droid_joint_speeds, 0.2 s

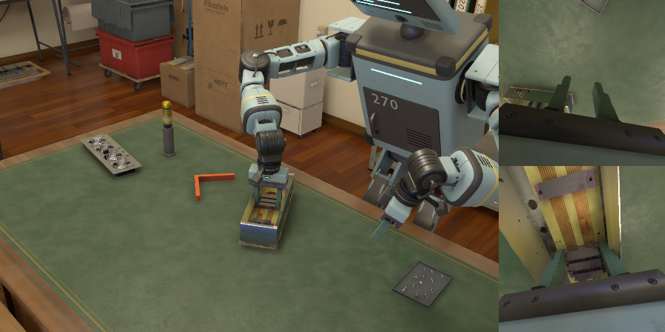R joints 111 28 -111 87 -92 68 27, 526 -155 31, -2 -1 -100, 54 -84 0, 54. L joints 85 44 -50 88 84 -90 -34, 569 248 164, 7 -38 -92, 94 33 -7, 36. Torso joints 419. Base. Camera 1550 775 918, -62 -62 -48, -71 70 2

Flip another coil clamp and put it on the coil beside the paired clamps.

[0.00, 0.00, 0.00, 0.00, 0.00, 0.00, 0.00, 0.47, 0.00, 0.00, 0.00, 0.00, 0.00, 0.00, 0.00, 0.67, 0.000, 0.000, 0.000, 0.00]
